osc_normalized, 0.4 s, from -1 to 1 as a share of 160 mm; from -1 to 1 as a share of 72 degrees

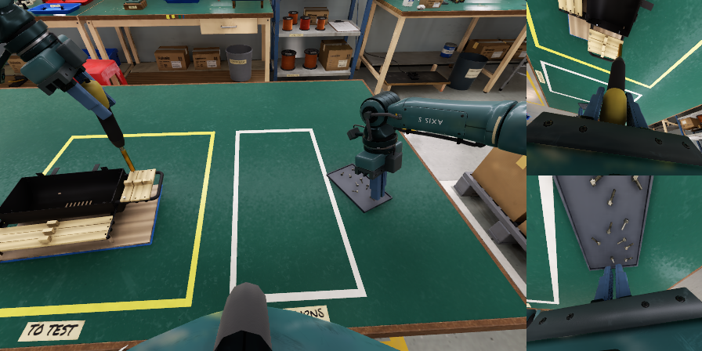R 503 -307 34, -27 -18 -95, 56 -83 -1, 7. L 580 283 243, 7 -42 -90, 99 16 0, 35. Base. Camera 111 -5 504, 70 -4 -71, -6 -100 0

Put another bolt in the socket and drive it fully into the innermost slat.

[0.000, 0.000, 0.000, 0.000, 0.000, 0.000, 0.85, -0.010, 0.003, -0.002, 0.000, 0.000, 0.000, 1.00, 0.000, 0.000, 0.000]
